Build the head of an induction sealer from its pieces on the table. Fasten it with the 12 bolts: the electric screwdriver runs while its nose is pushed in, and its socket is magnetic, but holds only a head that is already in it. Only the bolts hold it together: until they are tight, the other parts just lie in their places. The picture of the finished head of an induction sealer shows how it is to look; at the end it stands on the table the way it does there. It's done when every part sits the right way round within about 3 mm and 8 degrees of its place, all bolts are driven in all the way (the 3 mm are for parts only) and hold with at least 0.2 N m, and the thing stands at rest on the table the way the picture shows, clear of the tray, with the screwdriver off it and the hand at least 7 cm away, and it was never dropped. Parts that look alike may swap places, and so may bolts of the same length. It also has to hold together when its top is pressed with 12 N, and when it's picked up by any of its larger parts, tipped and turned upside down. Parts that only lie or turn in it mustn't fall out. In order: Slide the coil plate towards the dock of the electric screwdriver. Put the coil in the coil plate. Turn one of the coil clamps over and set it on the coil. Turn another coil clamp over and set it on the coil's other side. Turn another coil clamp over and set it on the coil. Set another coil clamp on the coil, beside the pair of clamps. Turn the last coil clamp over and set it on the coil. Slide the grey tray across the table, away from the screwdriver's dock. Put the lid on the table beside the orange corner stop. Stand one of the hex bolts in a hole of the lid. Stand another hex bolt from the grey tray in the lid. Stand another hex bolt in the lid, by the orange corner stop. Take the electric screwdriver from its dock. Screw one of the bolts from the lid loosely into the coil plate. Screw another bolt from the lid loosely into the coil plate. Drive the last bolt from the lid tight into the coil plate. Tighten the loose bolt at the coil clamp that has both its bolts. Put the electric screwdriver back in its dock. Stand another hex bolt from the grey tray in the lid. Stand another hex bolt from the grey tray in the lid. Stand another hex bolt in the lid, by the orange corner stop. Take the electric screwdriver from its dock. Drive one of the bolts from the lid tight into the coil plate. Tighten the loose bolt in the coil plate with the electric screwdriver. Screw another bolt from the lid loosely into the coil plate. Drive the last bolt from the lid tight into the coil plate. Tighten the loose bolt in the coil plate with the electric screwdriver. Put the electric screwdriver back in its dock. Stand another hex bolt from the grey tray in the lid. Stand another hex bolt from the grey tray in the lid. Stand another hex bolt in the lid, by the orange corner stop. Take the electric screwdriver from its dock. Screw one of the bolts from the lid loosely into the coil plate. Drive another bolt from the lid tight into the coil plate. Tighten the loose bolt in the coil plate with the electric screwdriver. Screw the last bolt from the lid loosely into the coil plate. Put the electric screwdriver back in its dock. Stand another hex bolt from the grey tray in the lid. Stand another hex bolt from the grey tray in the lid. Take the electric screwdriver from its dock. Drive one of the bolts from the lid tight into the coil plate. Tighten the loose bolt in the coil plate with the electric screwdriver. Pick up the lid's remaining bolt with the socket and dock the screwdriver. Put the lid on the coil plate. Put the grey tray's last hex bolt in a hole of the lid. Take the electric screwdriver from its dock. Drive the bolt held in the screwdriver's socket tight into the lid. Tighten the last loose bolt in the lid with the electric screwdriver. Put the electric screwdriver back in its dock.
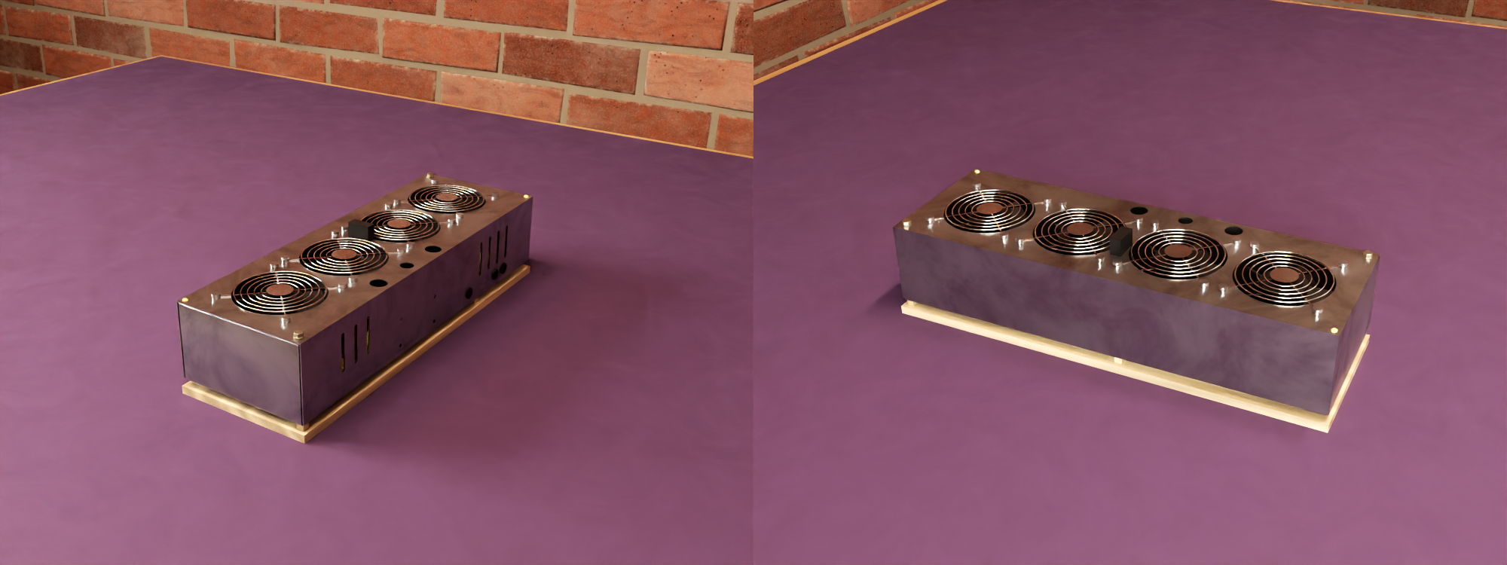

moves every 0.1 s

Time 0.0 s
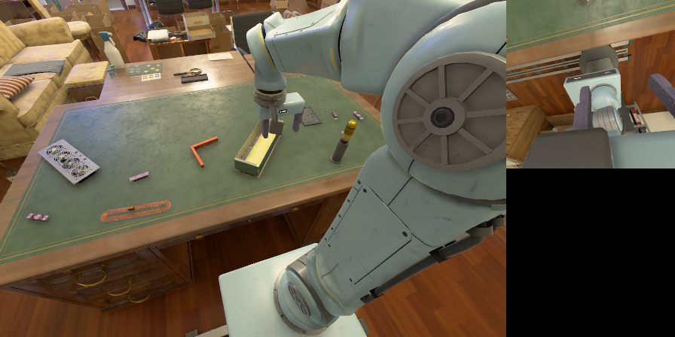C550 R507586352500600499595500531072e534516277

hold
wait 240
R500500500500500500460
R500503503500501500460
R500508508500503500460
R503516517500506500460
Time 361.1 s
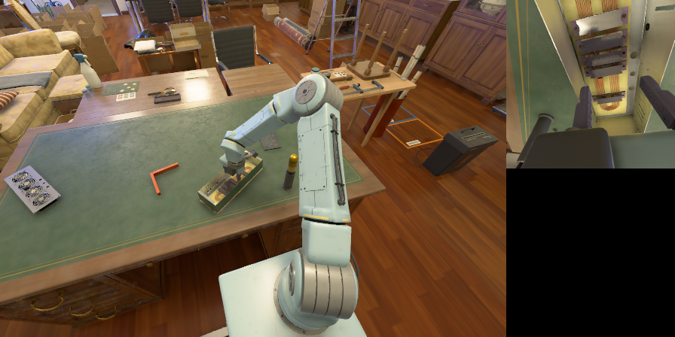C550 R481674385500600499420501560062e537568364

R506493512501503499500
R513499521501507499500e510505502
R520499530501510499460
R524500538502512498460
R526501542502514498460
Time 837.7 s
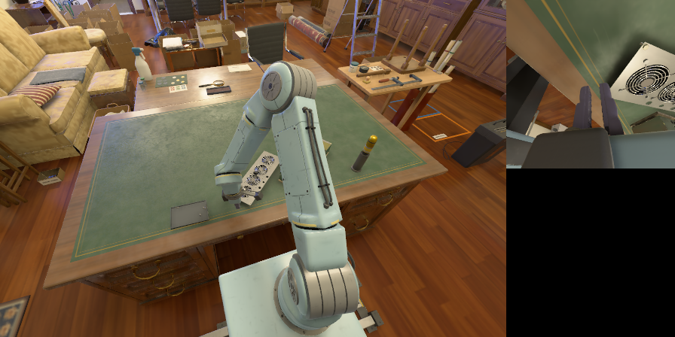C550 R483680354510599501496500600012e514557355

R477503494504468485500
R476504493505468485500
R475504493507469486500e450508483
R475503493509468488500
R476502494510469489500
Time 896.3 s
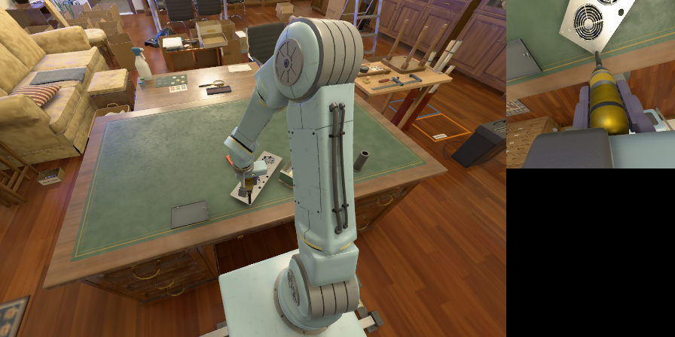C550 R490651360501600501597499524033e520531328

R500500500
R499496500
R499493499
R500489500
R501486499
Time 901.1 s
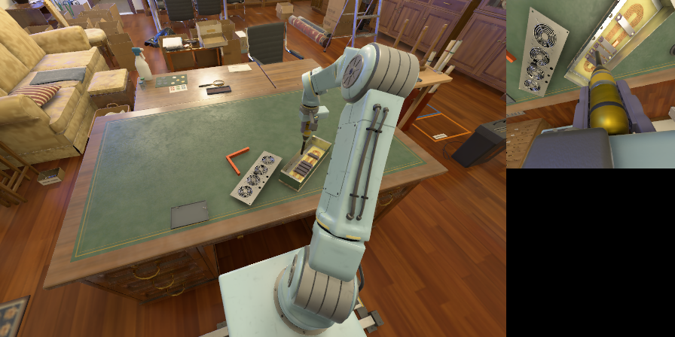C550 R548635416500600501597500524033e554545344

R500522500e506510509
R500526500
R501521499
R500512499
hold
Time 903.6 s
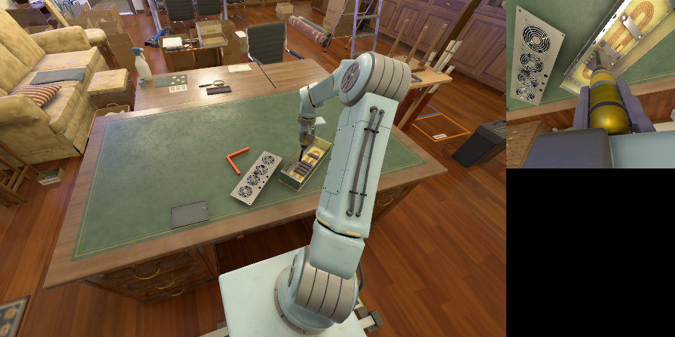C550 R549647416500600501597499524033e556550348

R500504500
R500503500
R500503500
R499502500
R499501500
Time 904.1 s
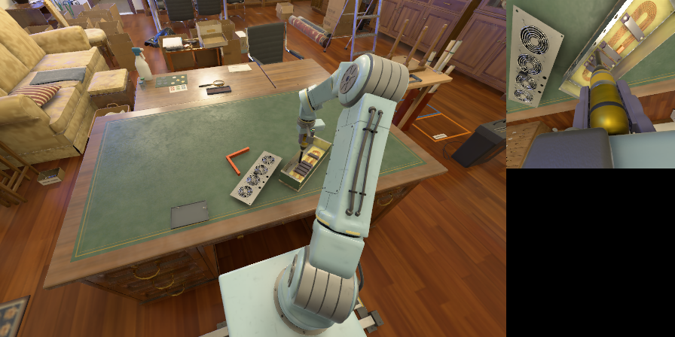C550 R548650416500600501597499524033e556551349

R500500500
R501500500
hold
hold
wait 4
R500500500
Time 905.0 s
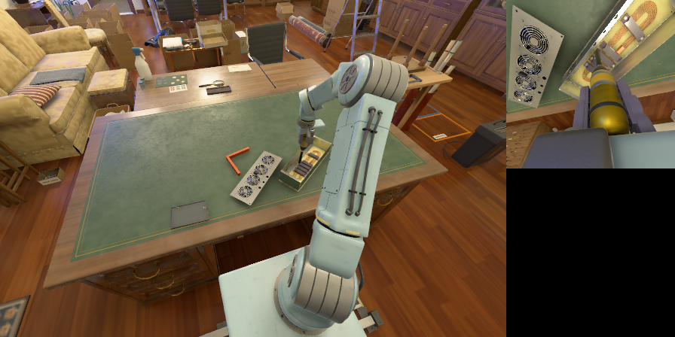C550 R549650416500600501597499524033e556551349

hold
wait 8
R499500499
hold
hold
R500501500
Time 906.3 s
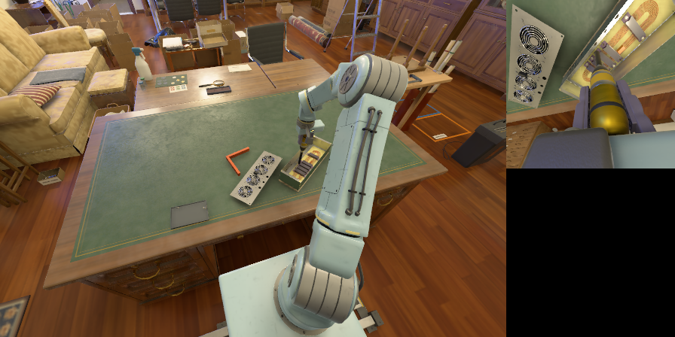C550 R548650416500600501597499524033e556552350

R501502500
R501502500
R500503500
R500504500
R500505500
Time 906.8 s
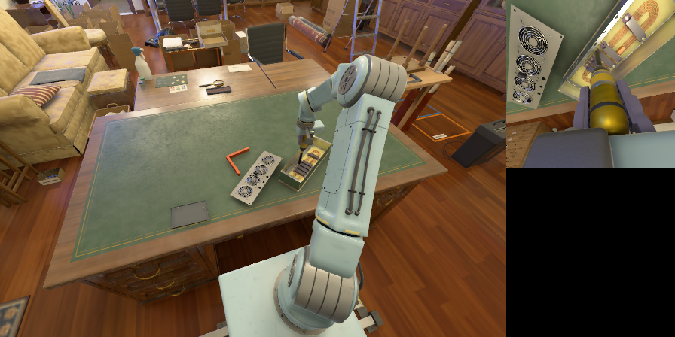C550 R548651416501600501597499524033e556552350

R500505500
hold
hold
hold
hold
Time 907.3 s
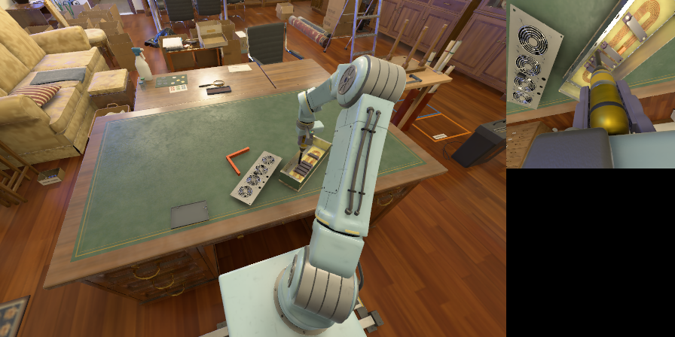C550 R548652416501600501597499524033e556552350

hold
hold
hold
hold
hold
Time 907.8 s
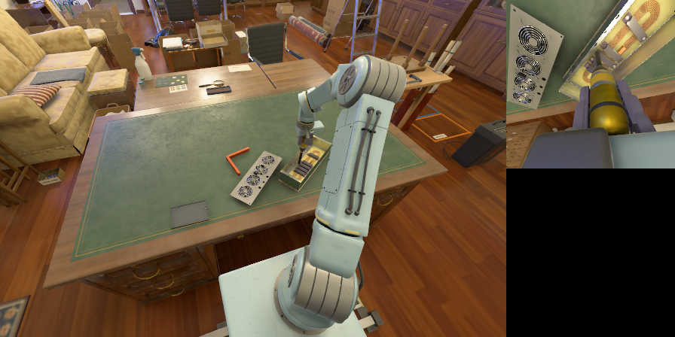C550 R548652416501600501597499524033e556552350

hold
hold
hold
hold
hold
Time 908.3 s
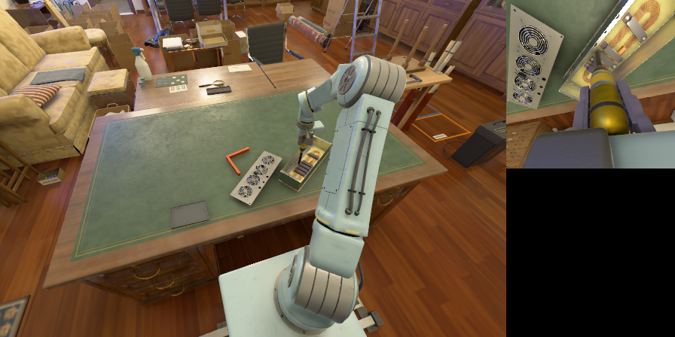C550 R548652416501600501597499524033e556552350

R501503500
hold
hold
hold
hold
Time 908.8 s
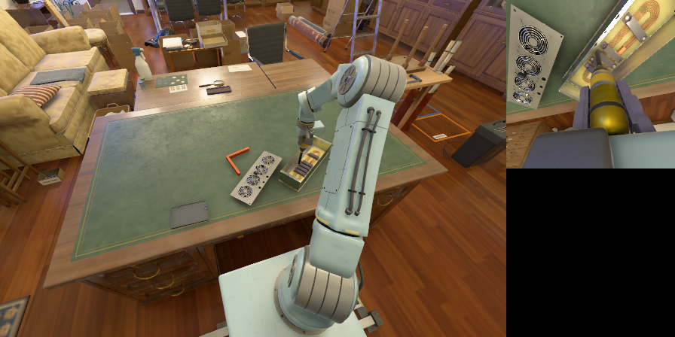C550 R548652416500600501597499524033e556552350

R501503499
hold
hold
R501504500
R502504501
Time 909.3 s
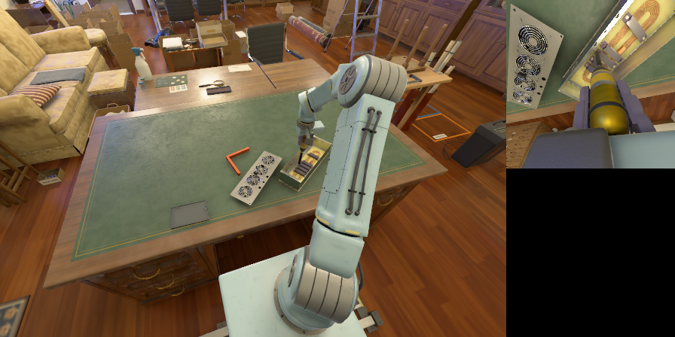C550 R548652416500600501597499524033e556552350

hold
R500503501
hold
R499503500
hold
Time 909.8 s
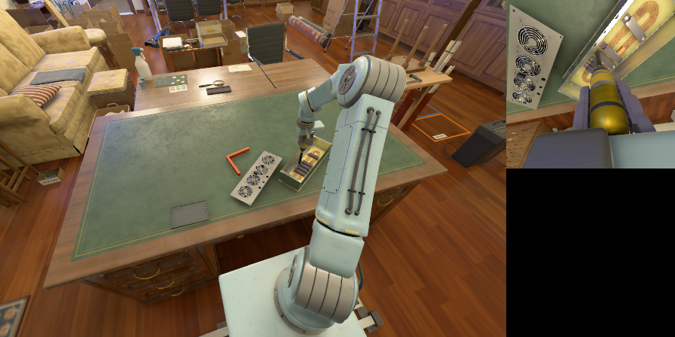C550 R549652416501600501597499524033e556552350

R500502500
hold
hold
hold
hold
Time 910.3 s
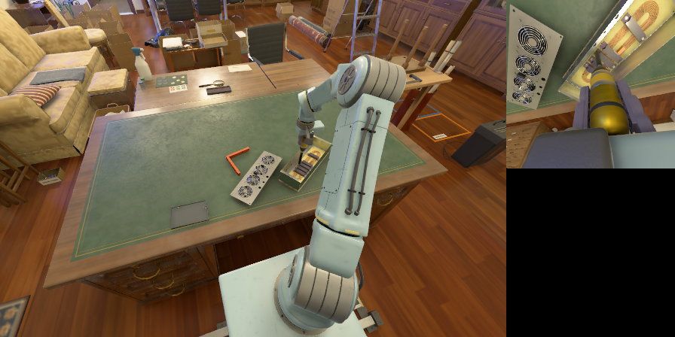C550 R549652416501600501597499524033e556552350

hold
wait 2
R499504499
hold
R499504499
hold
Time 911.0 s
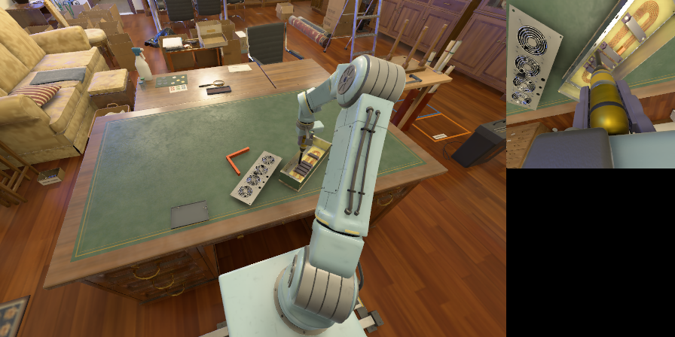C550 R548652416501600501597498524033e556552350

hold
hold
R500503499
hold
hold
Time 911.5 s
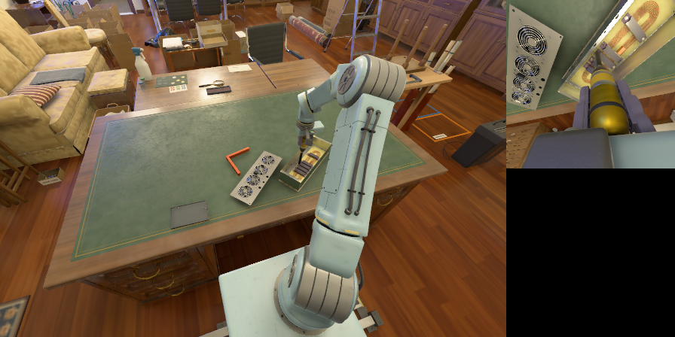C550 R548652416501600501597498524033e556552350

R500503500
hold
hold
R499503500
hold
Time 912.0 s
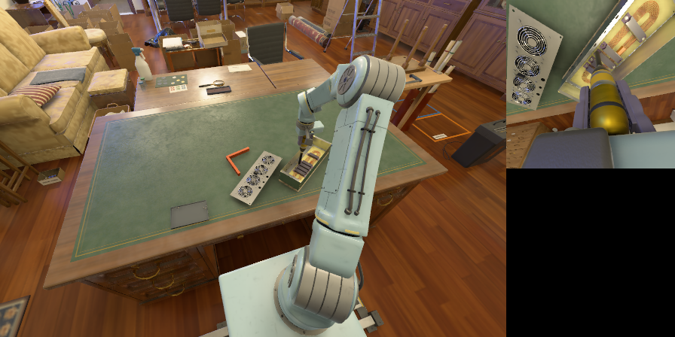C550 R548652416501600501597498524033e556552350

hold
R500503499
hold
hold
hold
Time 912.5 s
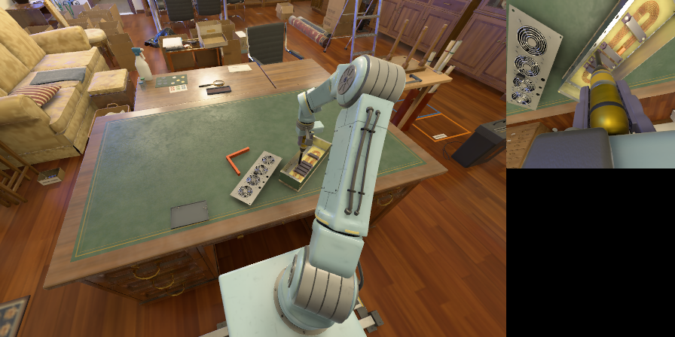C550 R548652416501600501597499524033e556552350

hold
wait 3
R500503500
R500504501
R500505501
hold
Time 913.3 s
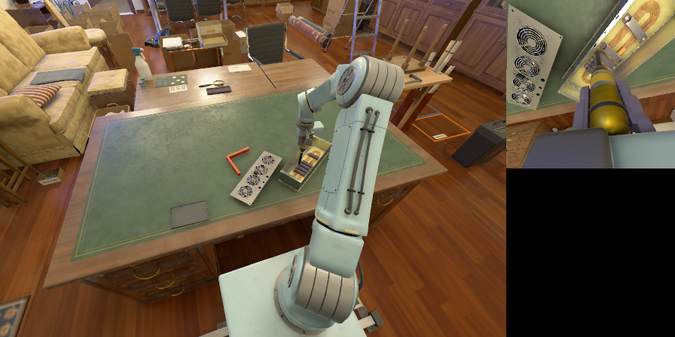C550 R548652416501600500597499524033e556553351

hold
hold
hold
hold
hold
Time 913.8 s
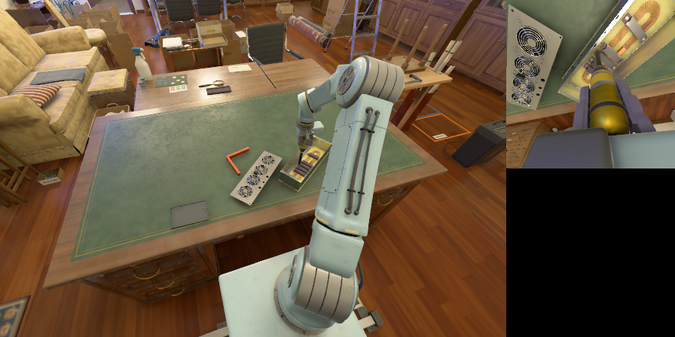C550 R548653416501600500597499524033e556553351

R500504501
hold
R500504500
hold
R500504500
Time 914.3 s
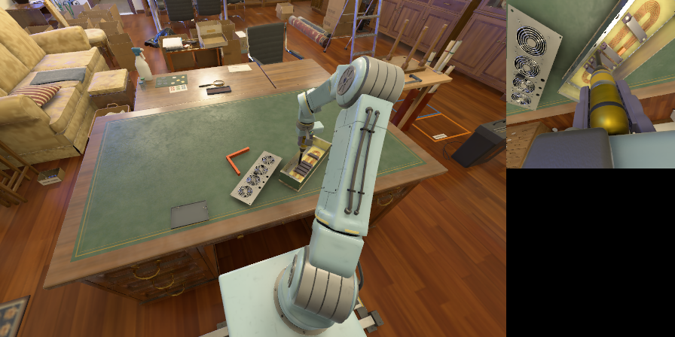C550 R548653416501600501597499524033e556553351

hold
hold
hold
hold
hold
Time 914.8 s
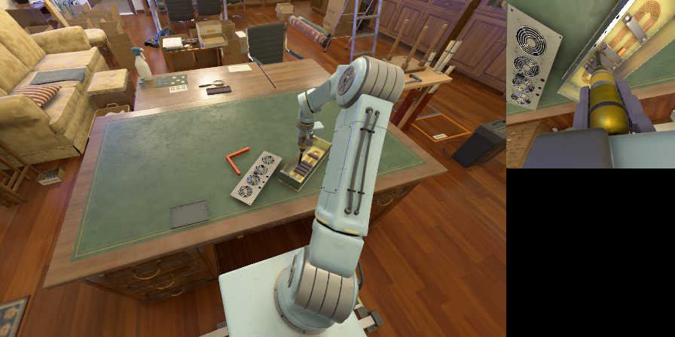C550 R548653416501600501597499524033e556553351

hold
hold
hold
hold
hold
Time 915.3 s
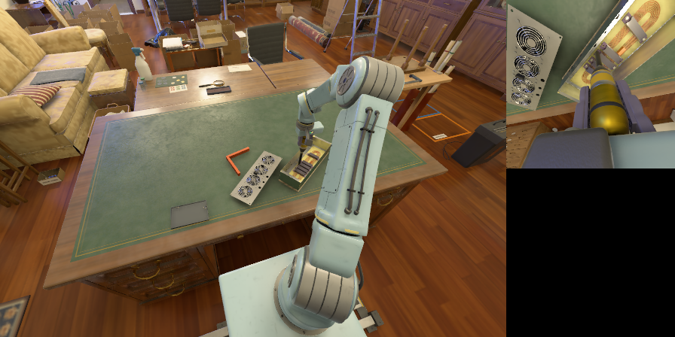C550 R548653416501600501597499524033e556553351

hold
R501501500
R501499500
R501500500
hold
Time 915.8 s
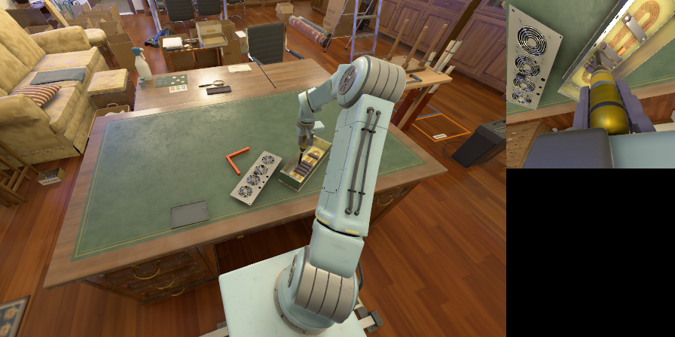C550 R549652416501600501597499524033e556553350

R501504500
R500506500
R500506501
hold
hold
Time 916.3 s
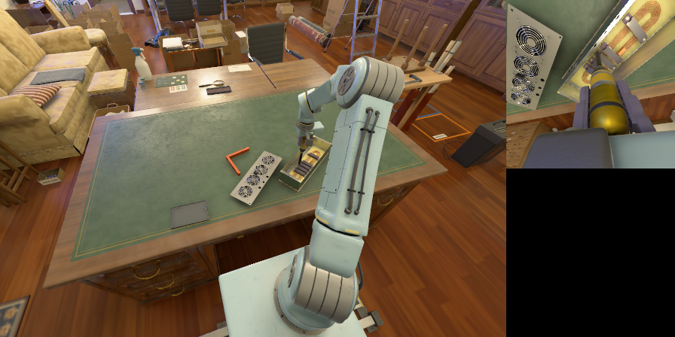C550 R549653416501600500597499524033e556553351

hold
hold
hold
hold
hold
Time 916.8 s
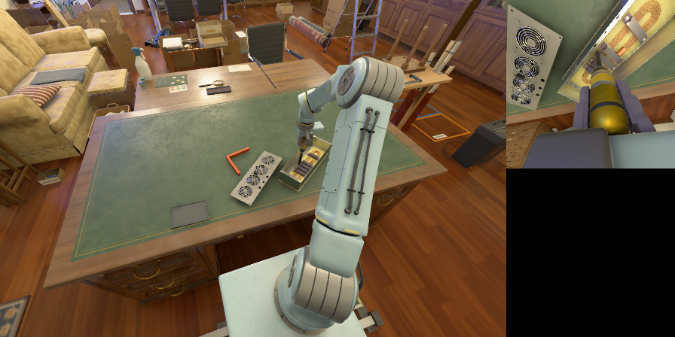C550 R549653416501600500597499524033e556553351

hold
R500502500
R500499500
R500497500
R500498500
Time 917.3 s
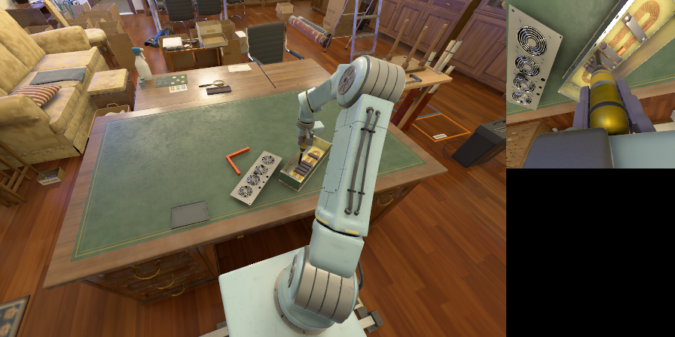C550 R549652416501600500597499524033e556552350

R500497500
hold
R500496501
hold
hold
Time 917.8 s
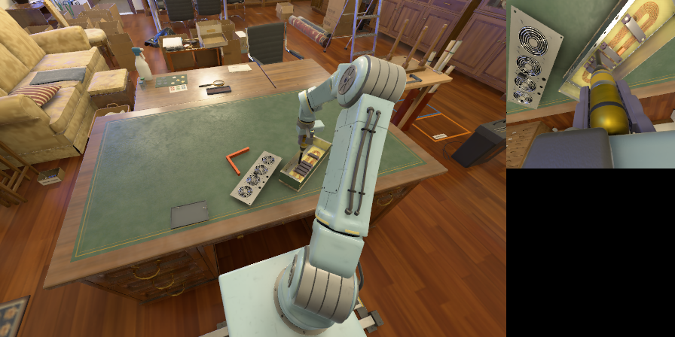C550 R549651416500600501597499524033e556552350

hold
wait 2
R501496499
R503493498
R508491493
R514493487
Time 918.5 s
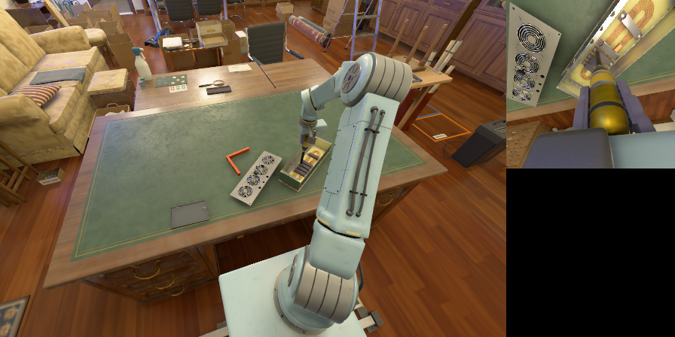C550 R551649414500600501597499524033e557550348

R519495482
R522496480501500501500
R519498484
R513499490
R505500495
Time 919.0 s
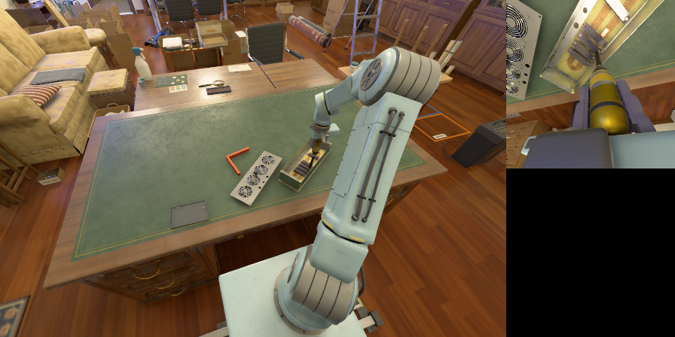C550 R560648406499600502597500524033e563546342

R502500498
hold
hold
hold
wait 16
R502502501
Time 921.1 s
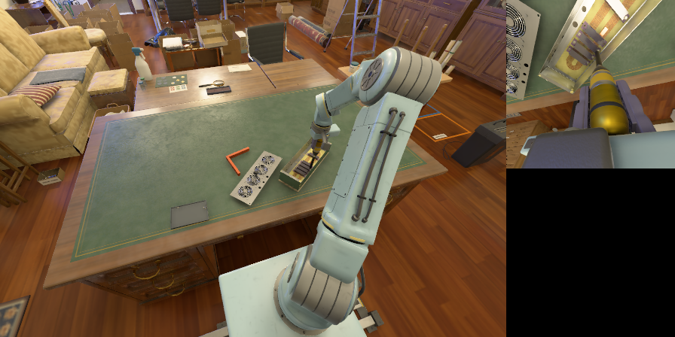C550 R560648406499600502597500524033e563546342

R504504501
R504505500
R503504500
R501503500
R501503501
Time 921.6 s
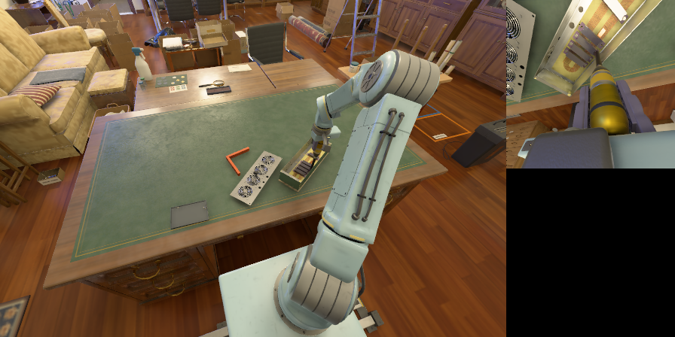C550 R562651407499600501597500524033e564547343

hold
hold
hold
hold
hold
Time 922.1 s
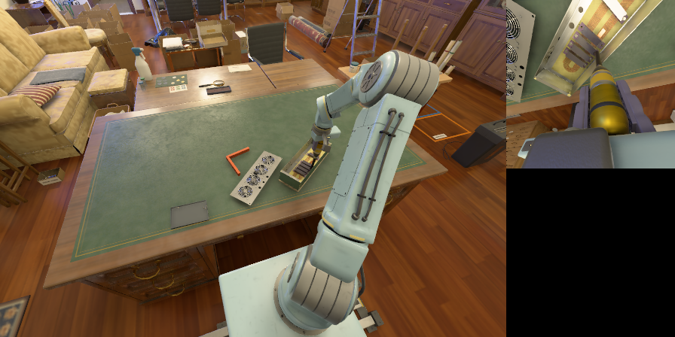C550 R562651407499600501597500524033e564548343

hold
R499501500
R498501498
R497501497
R499501501500500501500
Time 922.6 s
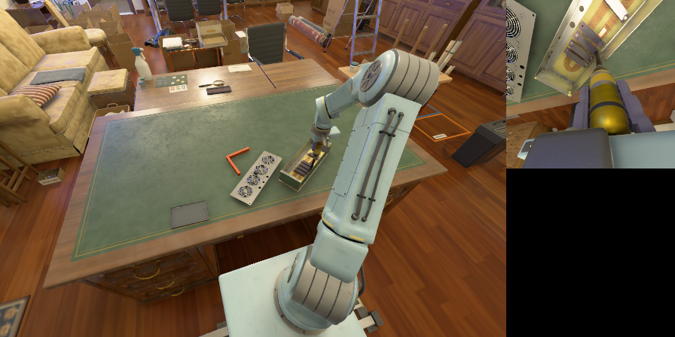C550 R561651406500600502597500524033e563547343

R501501503
R499501501
R497501498
R499501501
R501500504
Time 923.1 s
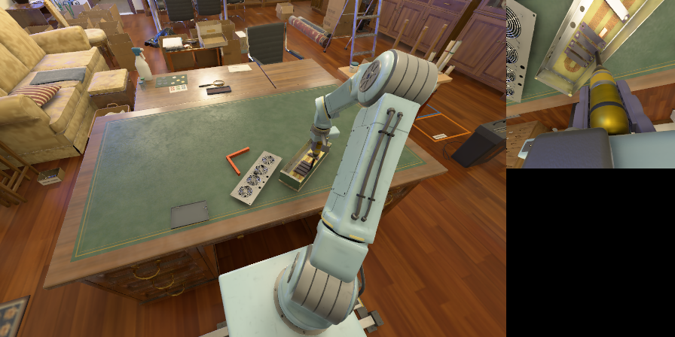C550 R561651407500600501597500524033e563547343

R501500502
R500500500
R500500499
hold
hold
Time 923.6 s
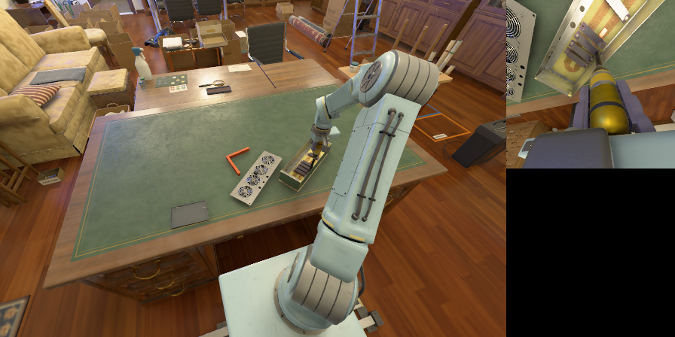C550 R561651406499600501597501524033e564548343

hold
hold
hold
hold
R500500500
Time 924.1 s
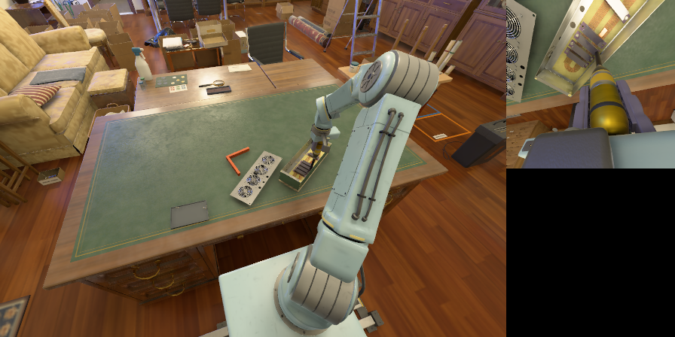C550 R561651406499600501597501524033e564548343

R500502500
R500504500
R500505500
hold
R499504500
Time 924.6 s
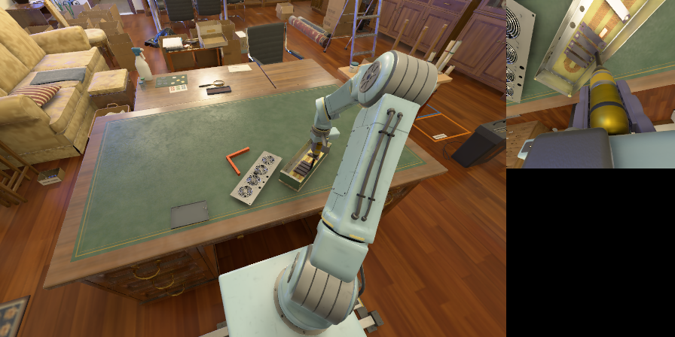C550 R561652407499600502597500524033e564548344

hold
hold
R500504500
hold
R500504500
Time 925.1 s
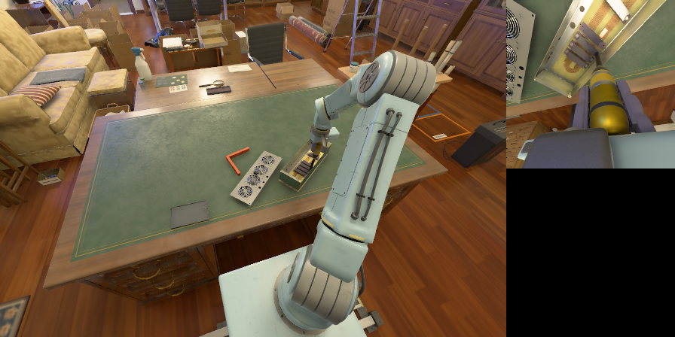C550 R561652407499600502597500524033e563548344

hold
hold
R500504500
hold
hold
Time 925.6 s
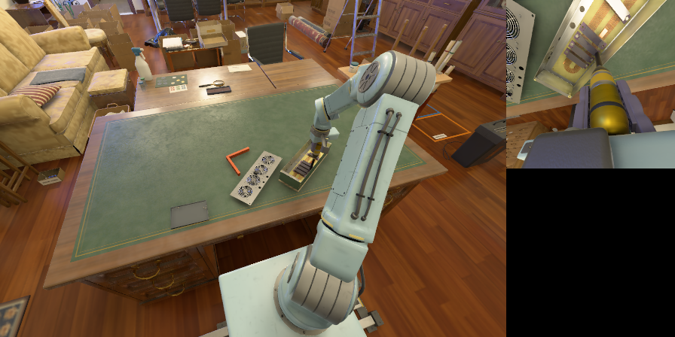C550 R561652407500600502597500524033e563548344

hold
hold
hold
hold
hold
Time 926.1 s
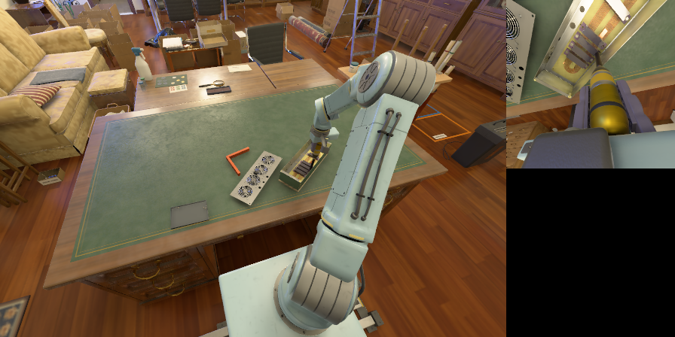C550 R561652407500600502597500524033e563548344

R500504499
hold
hold
hold
hold
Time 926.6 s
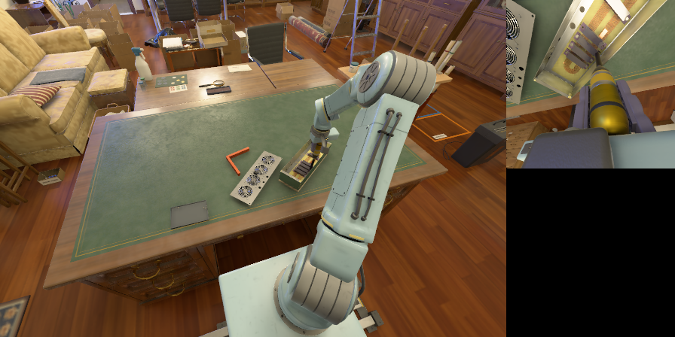C550 R561653407500600502597500524033e563548344

R500504500
hold
hold
hold
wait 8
R500503500
